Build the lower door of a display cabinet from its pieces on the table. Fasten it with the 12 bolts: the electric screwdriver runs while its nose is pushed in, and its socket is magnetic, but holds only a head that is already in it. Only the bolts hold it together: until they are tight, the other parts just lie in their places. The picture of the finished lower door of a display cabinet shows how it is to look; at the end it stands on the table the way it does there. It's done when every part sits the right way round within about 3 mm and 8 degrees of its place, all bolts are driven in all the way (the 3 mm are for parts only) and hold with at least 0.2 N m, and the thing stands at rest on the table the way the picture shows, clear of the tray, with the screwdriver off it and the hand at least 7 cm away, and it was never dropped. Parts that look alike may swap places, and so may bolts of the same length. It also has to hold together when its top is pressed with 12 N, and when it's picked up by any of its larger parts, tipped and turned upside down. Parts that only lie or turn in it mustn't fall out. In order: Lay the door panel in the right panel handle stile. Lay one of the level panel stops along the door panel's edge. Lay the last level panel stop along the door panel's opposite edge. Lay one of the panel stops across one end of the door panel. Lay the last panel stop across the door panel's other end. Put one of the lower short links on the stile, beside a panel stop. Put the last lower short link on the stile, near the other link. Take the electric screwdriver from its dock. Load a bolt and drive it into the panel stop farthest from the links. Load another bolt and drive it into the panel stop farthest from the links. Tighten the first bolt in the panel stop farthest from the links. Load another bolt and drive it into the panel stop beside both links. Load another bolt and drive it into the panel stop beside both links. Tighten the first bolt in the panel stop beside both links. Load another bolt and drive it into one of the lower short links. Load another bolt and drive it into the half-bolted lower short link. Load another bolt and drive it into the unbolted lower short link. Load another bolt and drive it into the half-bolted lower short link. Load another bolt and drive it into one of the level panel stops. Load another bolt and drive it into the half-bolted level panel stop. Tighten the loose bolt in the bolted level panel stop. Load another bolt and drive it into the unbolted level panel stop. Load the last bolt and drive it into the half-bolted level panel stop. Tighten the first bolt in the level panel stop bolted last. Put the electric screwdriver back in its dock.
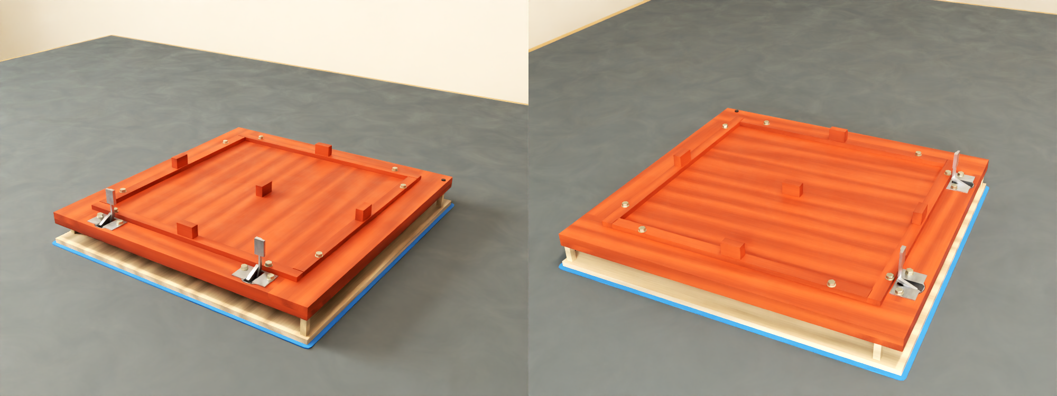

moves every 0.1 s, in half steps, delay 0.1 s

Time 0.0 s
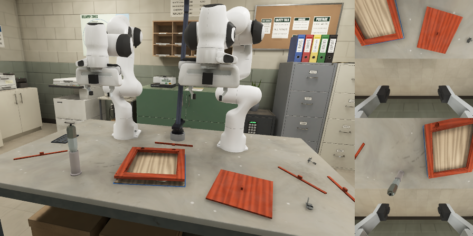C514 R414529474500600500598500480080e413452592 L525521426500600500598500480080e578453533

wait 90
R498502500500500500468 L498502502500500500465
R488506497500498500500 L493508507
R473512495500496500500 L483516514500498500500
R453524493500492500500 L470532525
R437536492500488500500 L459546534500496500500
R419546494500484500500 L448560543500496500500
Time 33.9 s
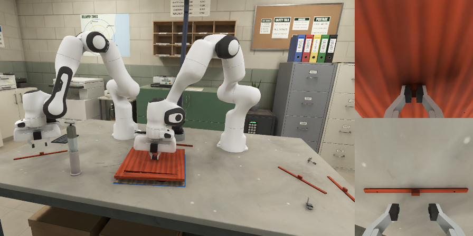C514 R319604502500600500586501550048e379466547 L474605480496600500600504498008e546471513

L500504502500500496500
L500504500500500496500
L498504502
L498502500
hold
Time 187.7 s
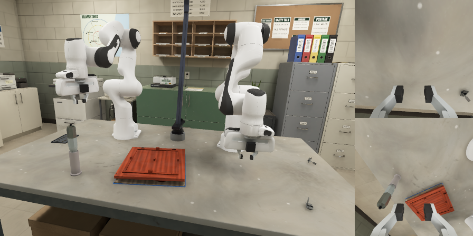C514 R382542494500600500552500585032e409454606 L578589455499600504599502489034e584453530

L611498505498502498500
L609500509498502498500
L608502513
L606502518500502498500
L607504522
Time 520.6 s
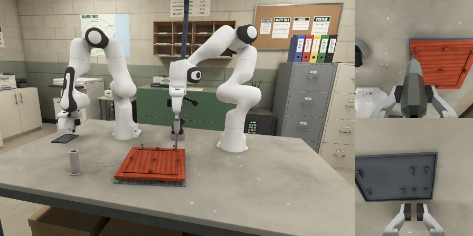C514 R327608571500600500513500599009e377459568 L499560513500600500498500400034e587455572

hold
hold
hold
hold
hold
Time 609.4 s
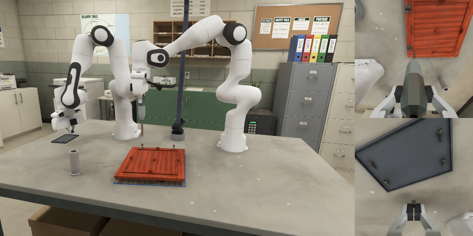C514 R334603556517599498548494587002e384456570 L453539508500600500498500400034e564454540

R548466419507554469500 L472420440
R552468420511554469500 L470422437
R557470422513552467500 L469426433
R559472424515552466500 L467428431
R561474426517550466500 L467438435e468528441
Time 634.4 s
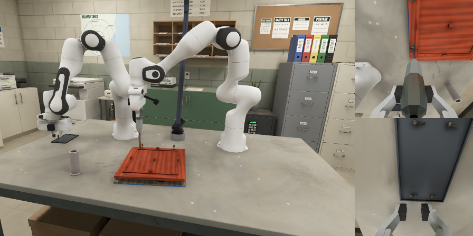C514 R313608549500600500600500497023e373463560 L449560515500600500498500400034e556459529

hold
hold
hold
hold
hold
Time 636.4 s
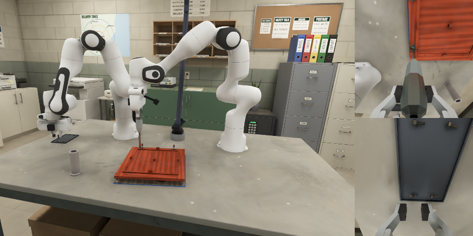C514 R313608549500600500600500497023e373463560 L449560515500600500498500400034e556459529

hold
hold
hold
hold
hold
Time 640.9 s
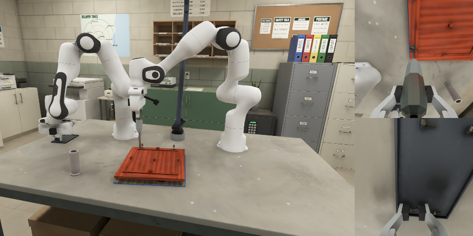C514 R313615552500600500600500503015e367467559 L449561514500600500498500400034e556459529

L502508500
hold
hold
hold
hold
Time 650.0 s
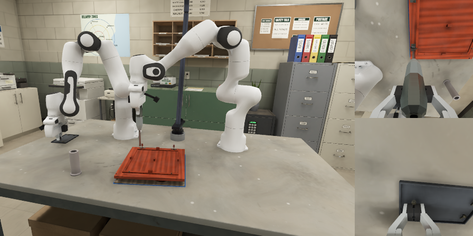C514 R316612551501600500499500600002e366465570 L449556515500600500498500400034e557458531

R532438479511528487500 L486434483
R545430469514538481500 L479426472
R559426466520546478500 L474418462
R566428459524550478500 L473414452
R570432455526550477500 L475416446
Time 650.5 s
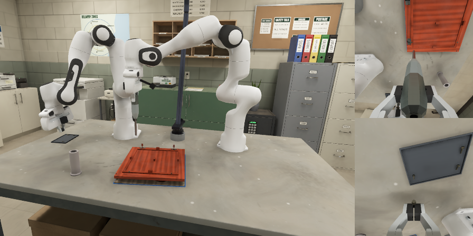C514 R327595544516598510531485594002e384456572 L444537508500600500498500400034e559457532

R571438451526548477500 L478420440
R575440448528548479500 L480422436
R579446448532548481500 L483424431
R581450446534546481500 L489430429
R581456444536544482500 L495440430
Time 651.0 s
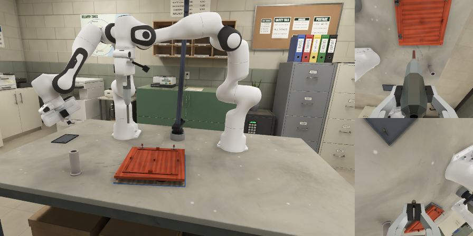C514 R347579531539589523563456564002e397453574 L439516491500600500498500400034e555461526

R583458442539542484500 L498452436
R585462441543542486500 L499466454
R585466441543540486500 L501480470
R585472441545538487500 L501490486
R587474441547536487500
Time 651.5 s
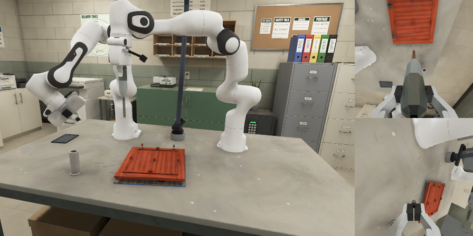C514 R369569516560573534573433515002e397453569 L439507478500600500498500400034e551464519

R587478441549534489500 L500498500
R587482441549532491500
R589484443551530491500
R591484443554528493500
R591488443554524493500
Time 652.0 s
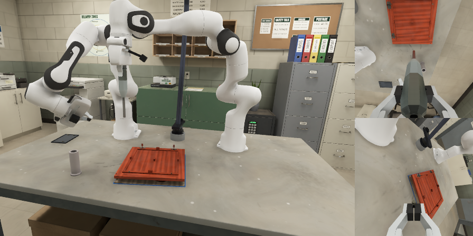C514 R392564501575550542565434462002e392457559 L439507478500600500498500400034e551465519

R593490443556522492500
R593496443556520494500
R593500444558516496500
R595504446558514496500
R594504450558512494500e482544441
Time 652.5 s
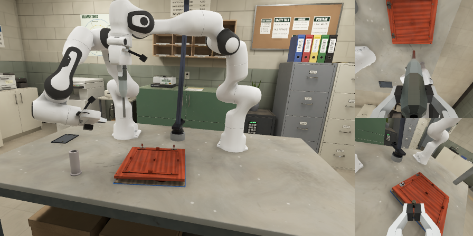C514 R416562487584524548554463424002e388464545 L439507478500600500498500400034e551465519

R588504457554510495500
R581502466548508495500
R566496477536506498500
R549492487524504500500
R530492495512502499500
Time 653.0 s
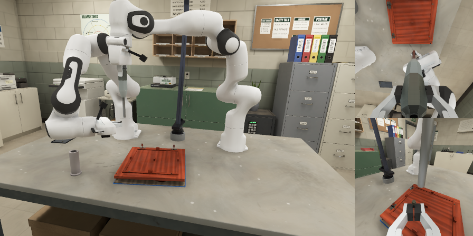C514 R437562478588502548548497412002e386473533 L439507478500600500498500400034e551465519

R516494500
R506496501
hold
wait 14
R500498500500500500509
R500494502
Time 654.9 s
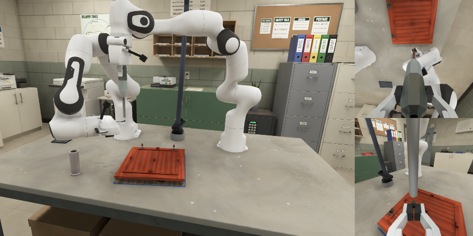C514 R440560478588500548548500412002e388473532 L439507478500600500498500400034e551465519

R500488502
R500486502
R500488500500500500509
R500490500
R500492500
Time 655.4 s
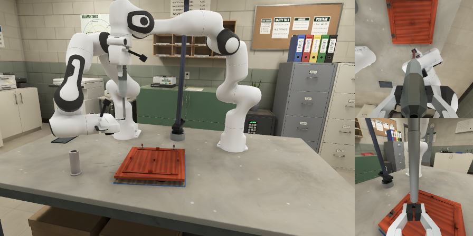C514 R440558478588500548548500412002e388471534 L439507478500600500498500400034e551465519

R500494500
R500496500
R500496500500500500509
hold
hold
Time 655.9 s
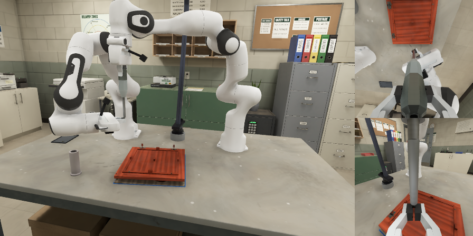C514 R440557478588500548548500412003e389471534 L439507478500600500498500400034e551465519

R500498502
hold
hold
hold
hold
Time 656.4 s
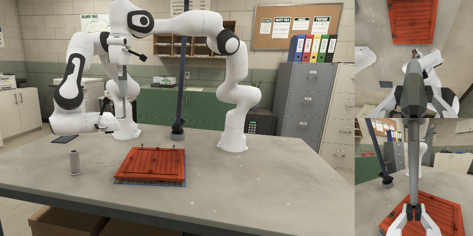C514 R440556478588500548548500412003e389471535 L439507478500600500498500400034e551465519

hold
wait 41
R500500500500500500514
R500500500500500500507
hold
hold
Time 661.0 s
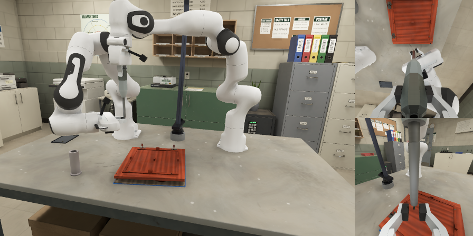C514 R440556478588500548548500412017e389471535 L439507478500600500498500400034e551465519

hold
hold
hold
R496502496
R487504495
R472510497496500502500 L500494500
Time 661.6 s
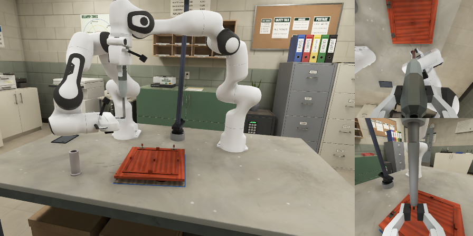C514 R439556478588500548548500412009e388471534 L439507478500600500498500400034e551465519

R458516502492500505514 L502494502
R441522514485500508500 L511494505
R429528529479498510500 L525494510
R418530542473498515500 L546496516
R417532555470496517500 L565506524
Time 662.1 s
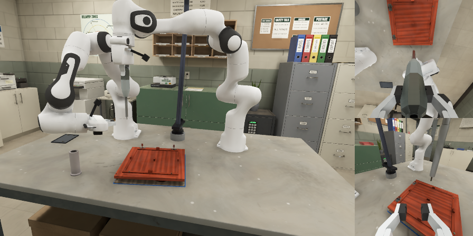C514 R425562482587511548548492413023e386470537 L442506479500600500498500400034e553463521

R414532561468494519500 L581518530
R416532565468494519500 L592530533
R416532565468492519500 L594540533
R416534565470492519500 L594548531
R418534566470490519500 L591552529e544494598
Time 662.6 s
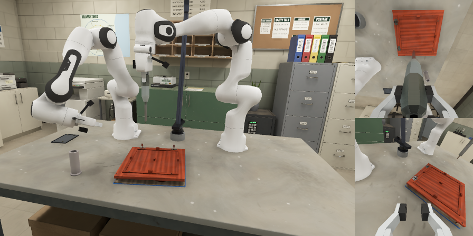C514 R402571498581538544555475420023e387462548 L465514487499600500498500400034e569453542

R418532568470490521500 L588554531
R421530570470488521500 L585558530
R421530572472488521500 L583562528
R421530572472486523500 L579566528
R421530572472486523500 L575568527
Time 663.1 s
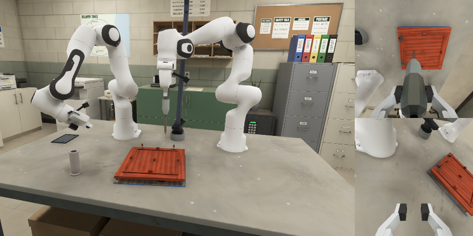C514 R380579516569562537567465434023e391457560 L487531495499600500498500400034e580453565

R423530572472484523500 L565570524
R423532574474484523500 L552568519
R423532574476484522500 L538558514
R423532574476484522500 L523544510
R423532572476484524500 L511528507
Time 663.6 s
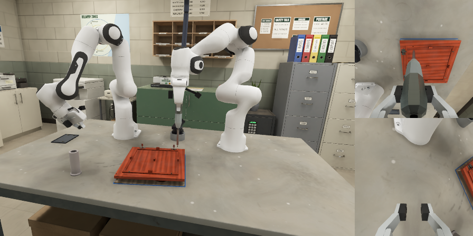C514 R360587536552581528581464453023e394454570 L502549500499600500498500400034e587455574

R423532572477482526500 L504516504
R423534574479482526500 L500504500
R425534574478482524500
R425534572480480524500
R425536570480480526500
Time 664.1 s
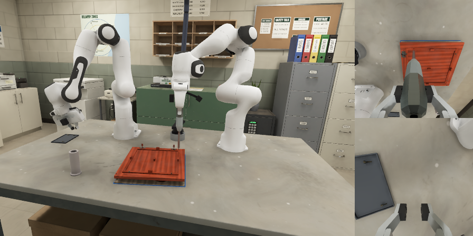C514 R339596555530594515593475475023e391454575 L502552501500600500498500400034e586455573

R423538570483482528500
R425540570483482528500
R432536563486482525500
R441532554488486521500e441524512
R455524537492490517500
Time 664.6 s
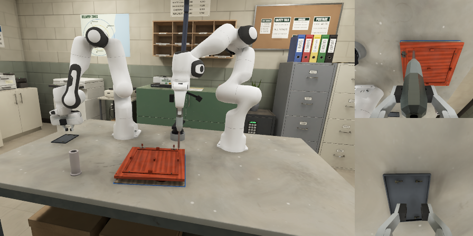C514 R320605572506600503600494495023e378458575 L502552501500600500498500400034e586455573

R472516523495494511500
R487508509
hold
R500500500
hold
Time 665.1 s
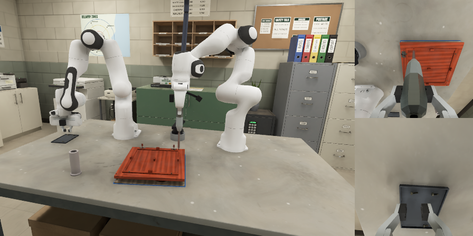C514 R315608576500600500600500499023e370461578 L502552501500600500498500400034e586455573

R500500500500500502500
hold
hold
hold
hold
hold
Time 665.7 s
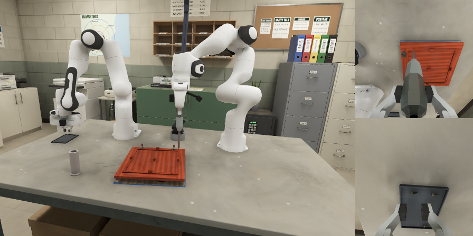C514 R315608576500600500600500499023e370461578 L502552501500600500498500400034e586455573

hold
hold
hold
hold
hold
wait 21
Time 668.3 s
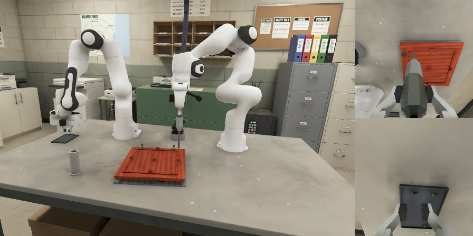C514 R315608576500600500600500499023e370461578 L502552501500600500498500400034e586455573

hold
hold
hold
hold
hold
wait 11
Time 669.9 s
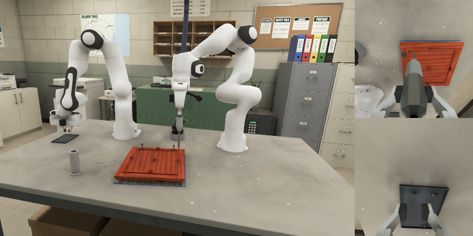C514 R315608576500600500600500499023e370461578 L502552501500600500498500400034e586455573

L500500500
L500504500
L502510500
L504514502
L504514502
L502512500
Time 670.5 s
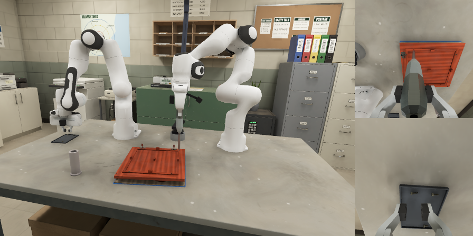C514 R315608576500600500600500499023e370461578 L503554501500600500498500400034e586455572

L502508500
L502506500
L500504500
L500504500
hold
